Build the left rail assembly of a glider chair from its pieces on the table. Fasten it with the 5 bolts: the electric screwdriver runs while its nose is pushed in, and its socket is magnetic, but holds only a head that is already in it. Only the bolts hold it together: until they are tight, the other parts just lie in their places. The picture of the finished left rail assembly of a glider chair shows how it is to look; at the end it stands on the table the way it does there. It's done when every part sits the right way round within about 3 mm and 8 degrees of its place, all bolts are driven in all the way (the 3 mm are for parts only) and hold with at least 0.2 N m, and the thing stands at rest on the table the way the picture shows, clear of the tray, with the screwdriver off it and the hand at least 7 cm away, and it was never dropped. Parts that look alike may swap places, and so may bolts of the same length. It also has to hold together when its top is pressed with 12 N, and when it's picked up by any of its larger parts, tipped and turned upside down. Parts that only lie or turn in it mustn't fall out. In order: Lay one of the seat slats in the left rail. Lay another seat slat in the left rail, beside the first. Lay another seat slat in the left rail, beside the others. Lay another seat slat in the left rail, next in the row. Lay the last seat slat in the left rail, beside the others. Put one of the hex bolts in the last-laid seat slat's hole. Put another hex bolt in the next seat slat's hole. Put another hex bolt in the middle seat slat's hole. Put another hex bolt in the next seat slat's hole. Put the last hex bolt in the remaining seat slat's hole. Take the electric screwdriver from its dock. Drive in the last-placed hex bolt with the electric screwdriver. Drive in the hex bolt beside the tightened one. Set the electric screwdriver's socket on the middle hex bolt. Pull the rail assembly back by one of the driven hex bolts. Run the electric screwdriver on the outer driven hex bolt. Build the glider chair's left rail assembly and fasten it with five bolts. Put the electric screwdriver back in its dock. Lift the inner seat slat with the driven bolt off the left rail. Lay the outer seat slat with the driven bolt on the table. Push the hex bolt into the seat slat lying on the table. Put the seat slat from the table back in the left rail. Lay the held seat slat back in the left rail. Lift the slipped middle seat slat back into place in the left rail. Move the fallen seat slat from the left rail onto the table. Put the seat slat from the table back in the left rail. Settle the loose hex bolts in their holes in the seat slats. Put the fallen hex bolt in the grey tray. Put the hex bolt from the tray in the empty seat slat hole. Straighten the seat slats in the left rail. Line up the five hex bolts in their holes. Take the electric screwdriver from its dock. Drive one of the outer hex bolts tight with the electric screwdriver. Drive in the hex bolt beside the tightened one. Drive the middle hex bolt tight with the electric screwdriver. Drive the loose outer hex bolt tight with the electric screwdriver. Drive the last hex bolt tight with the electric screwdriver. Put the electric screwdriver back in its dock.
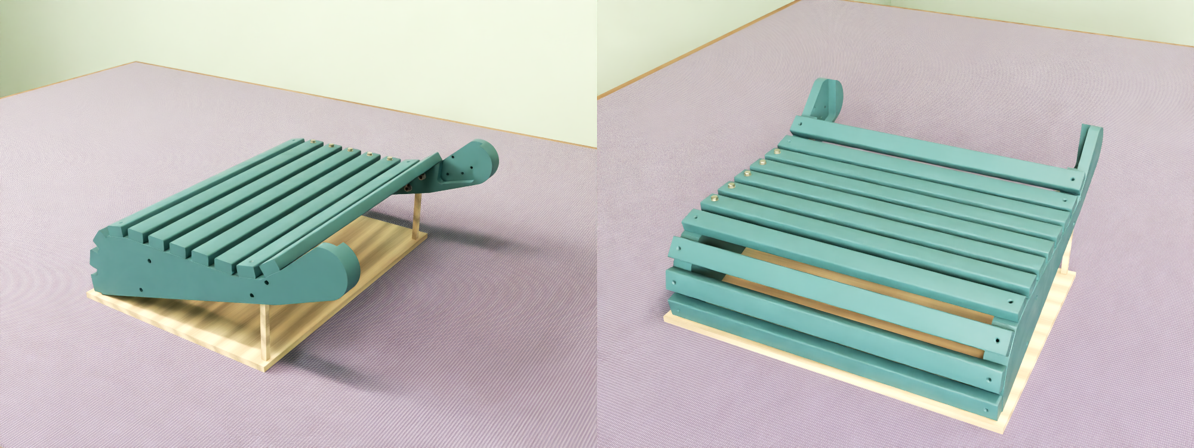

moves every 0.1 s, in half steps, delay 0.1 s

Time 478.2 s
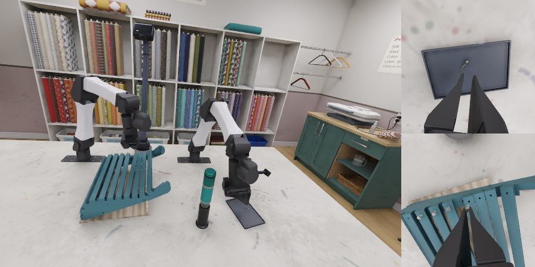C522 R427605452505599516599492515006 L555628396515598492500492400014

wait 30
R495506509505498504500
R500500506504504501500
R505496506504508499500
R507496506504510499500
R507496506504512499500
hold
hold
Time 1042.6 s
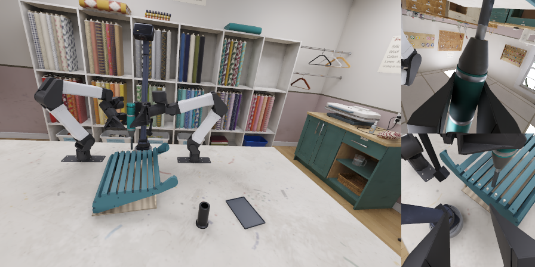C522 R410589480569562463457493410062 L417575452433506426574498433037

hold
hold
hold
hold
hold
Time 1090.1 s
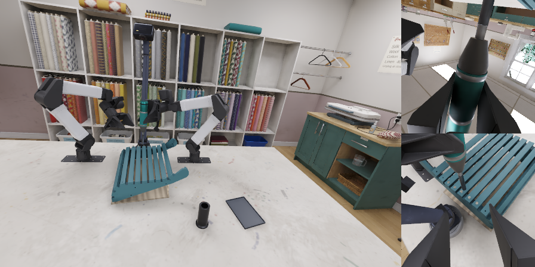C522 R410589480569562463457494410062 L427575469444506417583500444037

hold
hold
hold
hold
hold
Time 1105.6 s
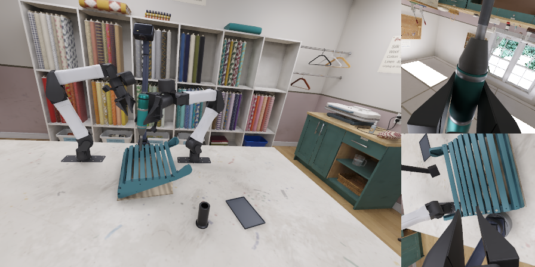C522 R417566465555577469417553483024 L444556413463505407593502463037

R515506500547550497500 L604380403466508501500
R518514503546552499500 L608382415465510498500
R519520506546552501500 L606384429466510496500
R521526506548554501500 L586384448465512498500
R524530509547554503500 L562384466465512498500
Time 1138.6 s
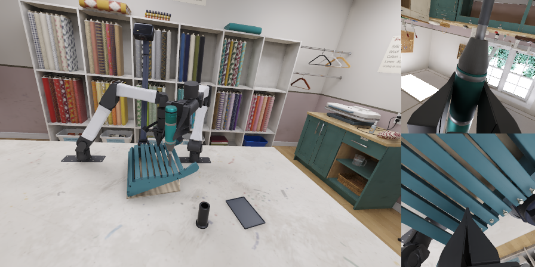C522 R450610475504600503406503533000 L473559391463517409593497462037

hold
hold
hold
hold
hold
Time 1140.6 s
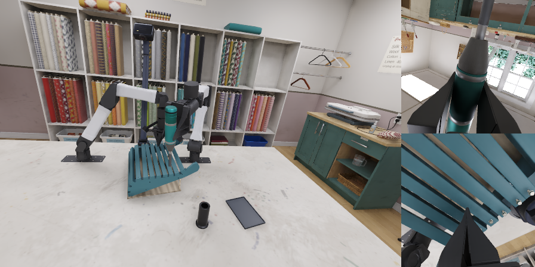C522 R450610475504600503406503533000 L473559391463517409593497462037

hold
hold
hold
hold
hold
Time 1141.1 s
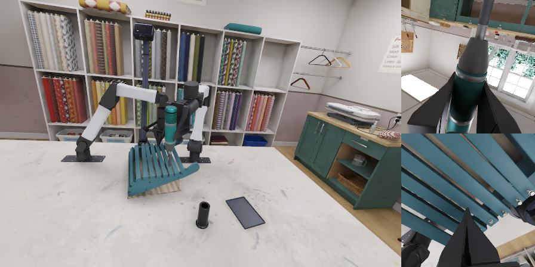C522 R450610475504600503406503533000 L473559391463517409593497462037

hold
hold
hold
R500494500501500498500
R500474500500500492500
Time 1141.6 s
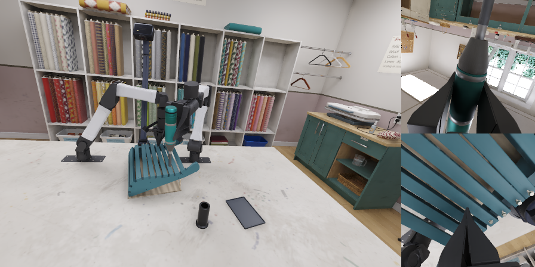C522 R450610475504600503406503533000 L473559391463517409593497462037

R498452499502500486500
R498444499503500484500
hold
R498450499503500484500
hold
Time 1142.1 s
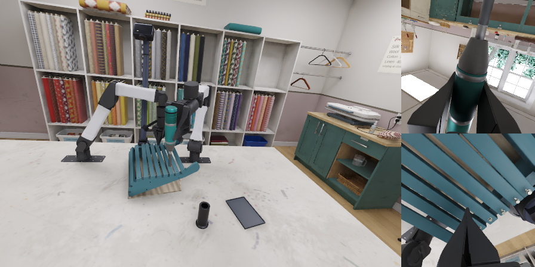C522 R450607475507600504406505533000 L473559391463517409593497462037

hold
R498482499
hold
hold
hold
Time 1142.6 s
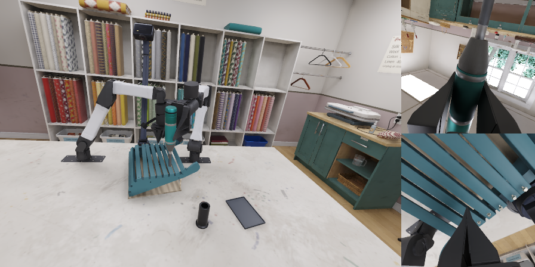C522 R450605475510599504406508533000 L473559391463517409593497462037

hold
hold
hold
hold
hold
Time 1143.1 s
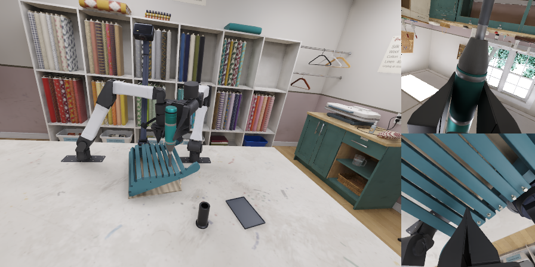C522 R450605475510599504406508533000 L473559391463517409593497462037

R498484499499500496524
R502484501502506494500
R504486501502512494500
R505494504502524494500
R507504506503536497500
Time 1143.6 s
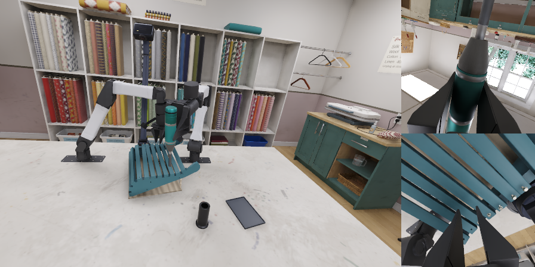C522 R450605475510599504406508533024 L473559391463517409593497462037

R505506510503546497500
R505506512503554497500
R506506514503560497500
R508508515505564497500
R508508517505566497500
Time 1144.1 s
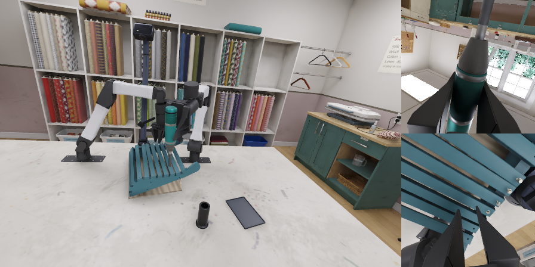C522 R449605476510599504414507550024 L473559391463517409593497462037

R507508519505568497500
R506506521506568495500
R505504524506568495500
R507504525507568496500
R509502528507568496500
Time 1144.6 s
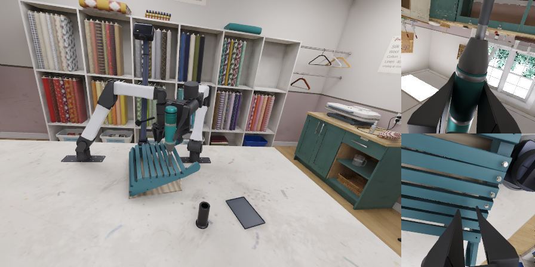C522 R448605478511599504434505575024 L473559391463517409593497462037

R510502528507568496500
R514504529507568496500
R516506530507568496500
R518506530507568496500
R518506530507568496500
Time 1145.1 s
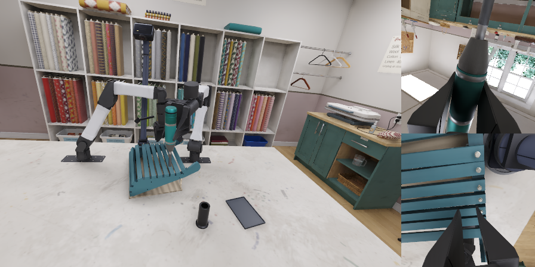C522 R447605481513599504462501592024 L473559391463517409593497462037

R521504529507566496500
R521504527507558496500
R520504525506548495500
R519506520503536497500
hold
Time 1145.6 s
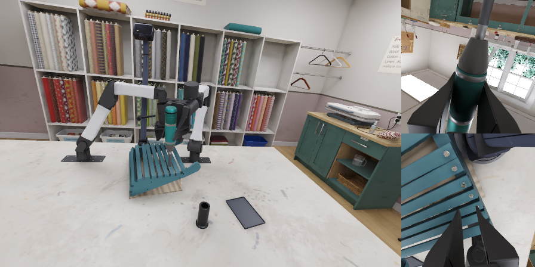C522 R448604485515599504492497600024 L473559391463517409593497462037

hold
hold
hold
hold
hold
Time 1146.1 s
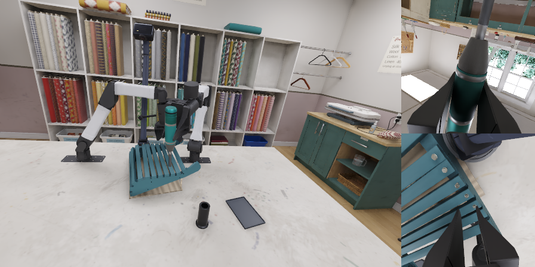C522 R448605486515599503502496600024 L473559391463517409593497462037

hold
hold
hold
hold
hold
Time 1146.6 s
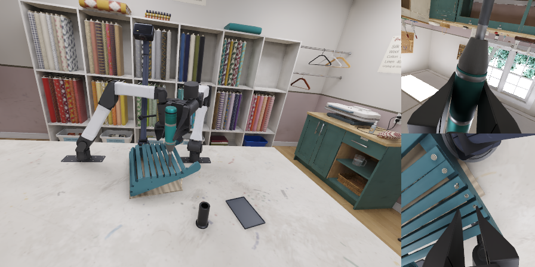C522 R448605486515599503502496600024 L473559391463517409593497462037

hold
hold
hold
hold
hold
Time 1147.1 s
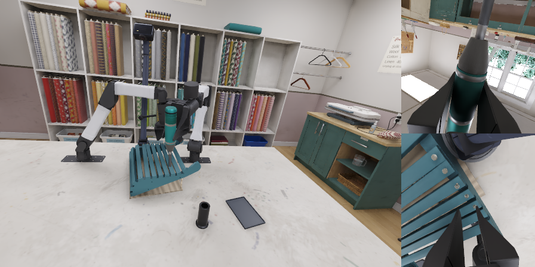C522 R448604486515599503502496600024 L473559391463517409593497462037

hold
hold
hold
hold
hold
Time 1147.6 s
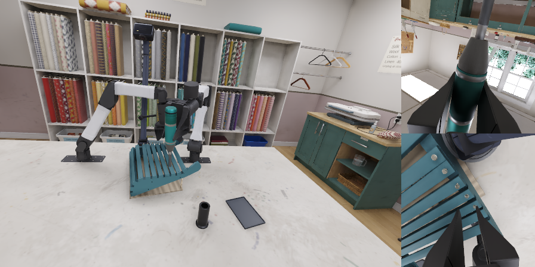C522 R448604486515599503502496600024 L473559391463517409593497462037

hold
hold
hold
hold
hold
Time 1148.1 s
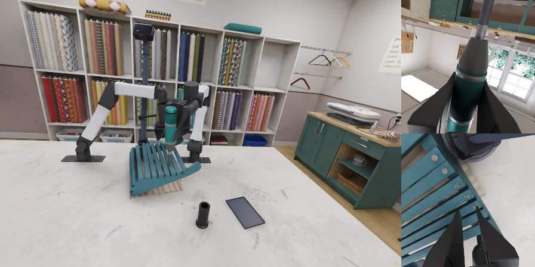C522 R448604486515599503502496600024 L473559391463517409593497462037

hold
hold
hold
hold
hold
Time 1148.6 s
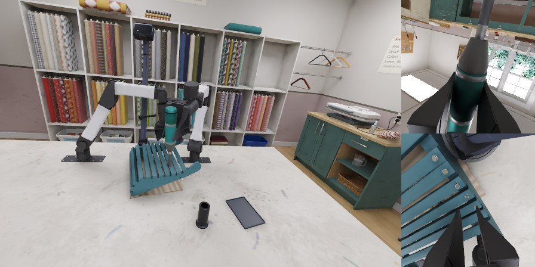C522 R448604486515599503502496600024 L473559391463517409593497462037

hold
hold
R508514507500500500500
R500528508502500507500
R495536511502500509500
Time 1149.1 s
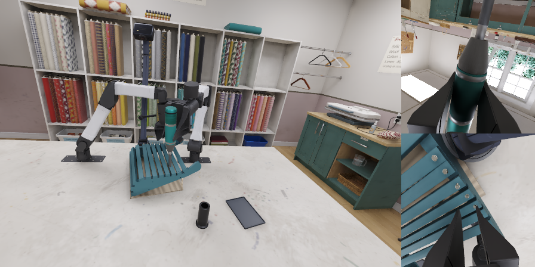C522 R448604486515599503502496600024 L473559391463517409593497462037

R492544512503500511500
R492550512502500513500
R494548513502500515500
R499544512
R500540513501500511500
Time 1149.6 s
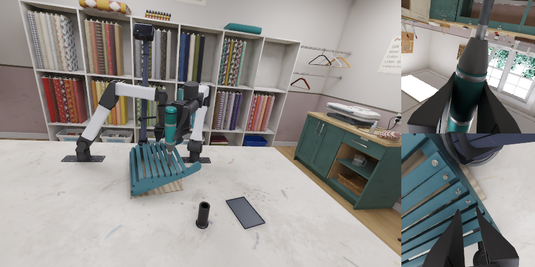C522 R447607487512599503502496600024 L473559391463517409593497462037

R499538510502500509500
R499536510502500509500
R499536510502500509500
hold
hold
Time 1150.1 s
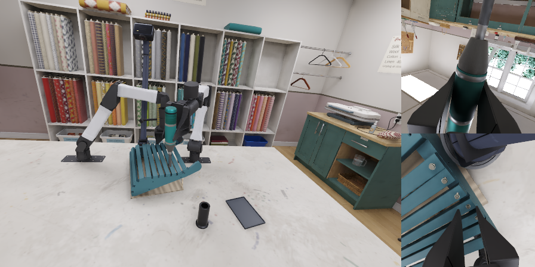C522 R447610487509600503502497600024 L473560391463517409593497462037

hold
hold
R497522510503500505476
hold
hold
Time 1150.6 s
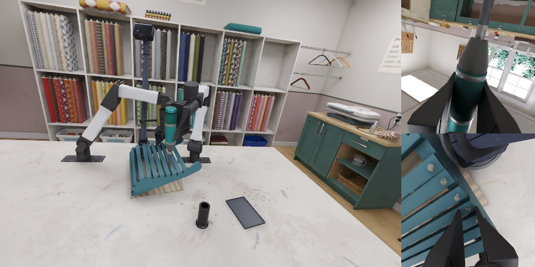C522 R447612487508600503502497600013 L473560391463517409593497462037

hold
hold
hold
hold
hold
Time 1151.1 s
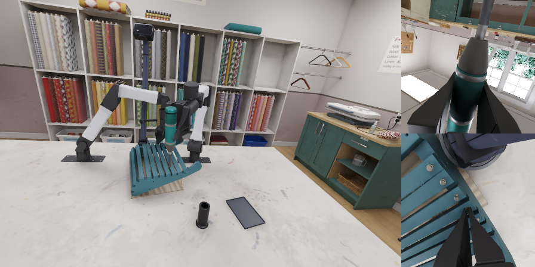C522 R447611487508600503502496600005 L473560391463517409593497462037

hold
hold
hold
hold
hold
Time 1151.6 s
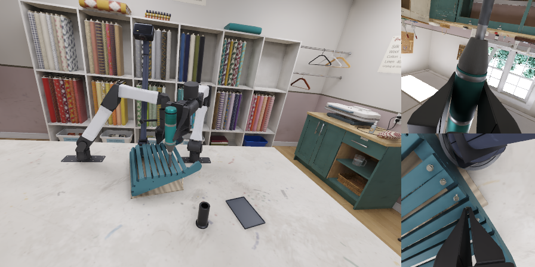C522 R447611487508600503502496600005 L473560391463517409593497462037

hold
hold
hold
hold
hold
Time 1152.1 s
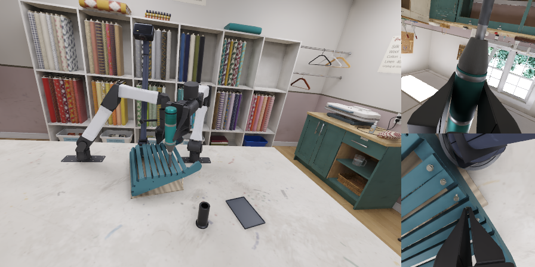C522 R447611487508600503502496600005 L473560391463517409593497462037

hold
hold
hold
hold
hold
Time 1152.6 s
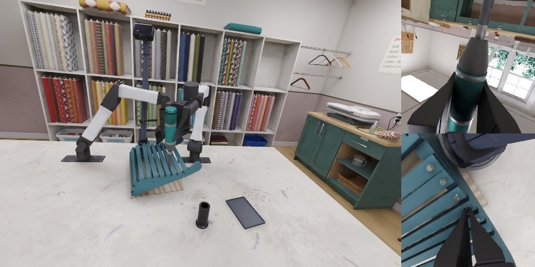C522 R447611487508600503502496600005 L473560391463517409593497462037

hold
hold
hold
R498522508500500506500
hold
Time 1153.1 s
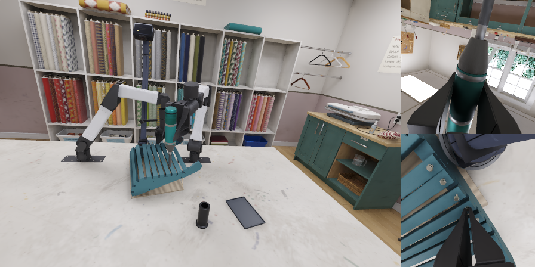C522 R447611487508600503502496600005 L473560391463517409593497462037

hold
hold
hold
hold
hold
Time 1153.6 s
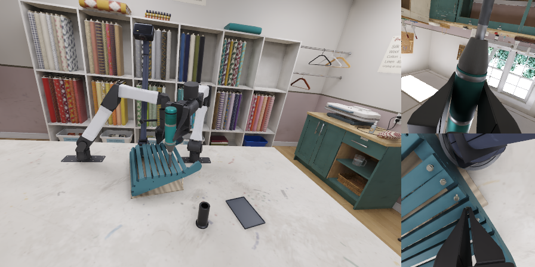C522 R447612487508600503502497600005 L473560391463517409593497462037

hold
hold
hold
hold
hold
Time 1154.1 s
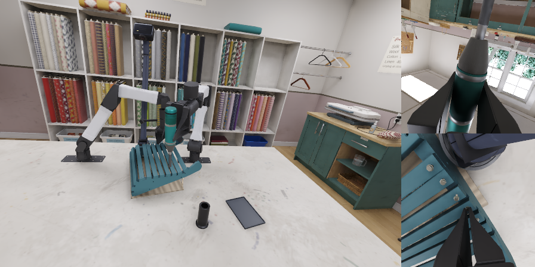C522 R447612487508600503502497600005 L473560391463517409593497462037

hold
hold
hold
hold
hold
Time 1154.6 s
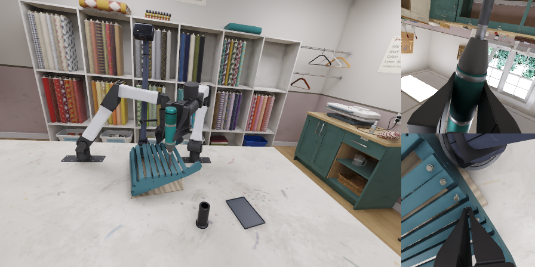C522 R447612487508600503502497600005 L473560391463517409593497462037

hold
hold
hold
hold
hold
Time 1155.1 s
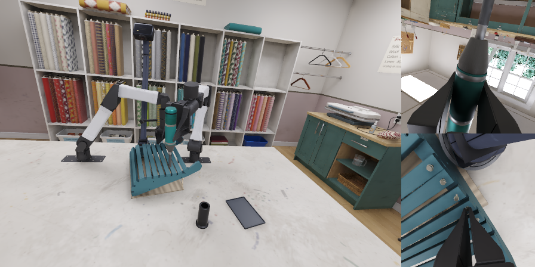C522 R447612487508600503502497600005 L473560391463518409593497462037

hold
hold
hold
hold
hold
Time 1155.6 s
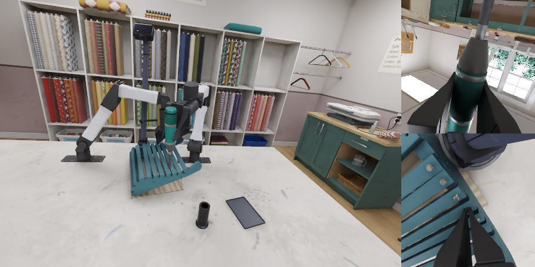C522 R447612487508600503502497600005 L473560391463518409593497462037

hold
hold
hold
hold
hold
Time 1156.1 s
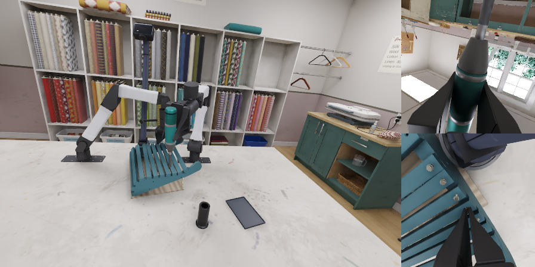C522 R447612487508600503502497600005 L473560391463518409593497462037

hold
hold
hold
hold
hold
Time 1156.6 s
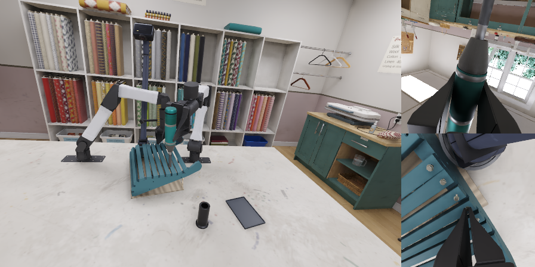C522 R447612487508600503502497600005 L473560391463518409593497462037

R498526508
R498530506500498506500
R499534504500496506500
R503532505500488506500
R504526507501478504500
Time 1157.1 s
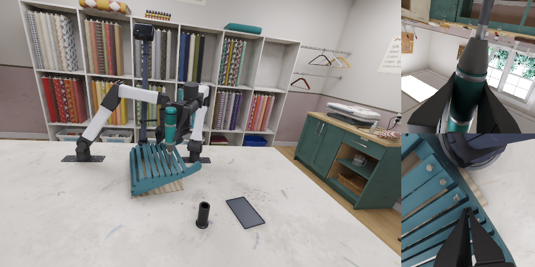C522 R447612487508600503502497600005 L473560391463518409593497462037

R505526510501468504500
R503524509501458504500
R503524511501450504500
R501524511501448504500
R499522510501446504500
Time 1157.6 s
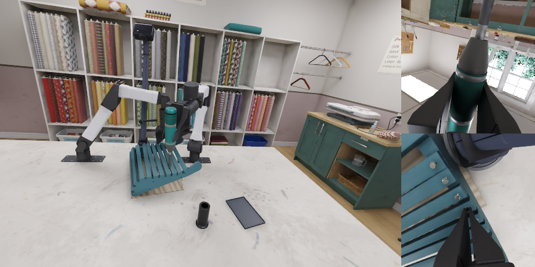C522 R447611487508600504493497600005 L473560391463518409593497462037

R495520509501444504500
R493516508501444504500
R490510507501444504500
R490508507501446502500
R490506507501446502500
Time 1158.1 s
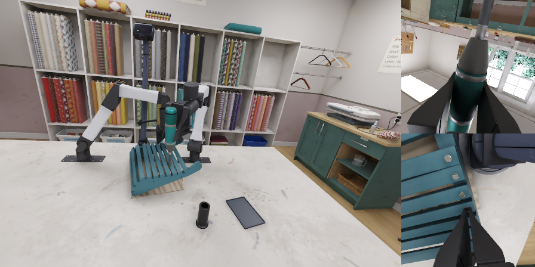C522 R447611487508600505468498595005 L473560391463518409593497462037

R490506507503446503500
R491508508504448501500
R491508508504448501500
R491508508504448501500
R493508510504448501500
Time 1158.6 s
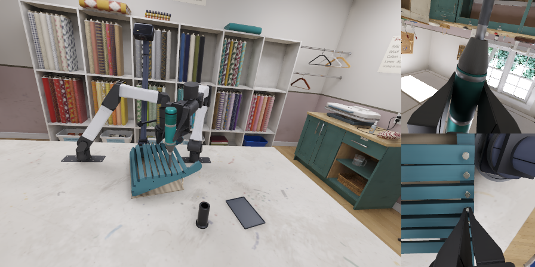C522 R447611488507600507445498584004 L473560391463518409593497462037

R493508510502446501500
R495508511502446499500
R497508512502444499500
R497510512502442499500
R495510511504442499500
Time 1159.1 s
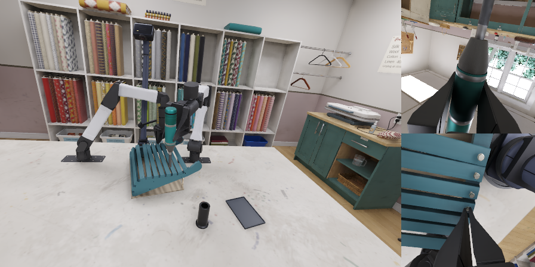C522 R447611488507599508428499570005 L473560391463518409593497462037

R495510511504442499500
R495510511504444501500
R495510511504448501500
R495510511504454501500
R495510511504462501500
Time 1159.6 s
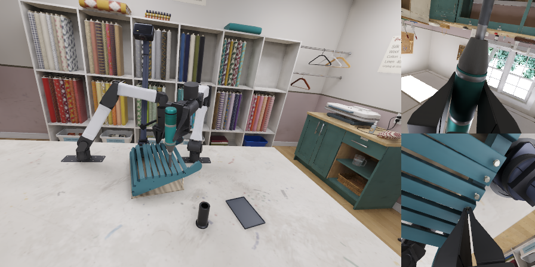C522 R447611488506599509413500550005 L473560391463518409593497462037

hold
hold
hold
hold
hold
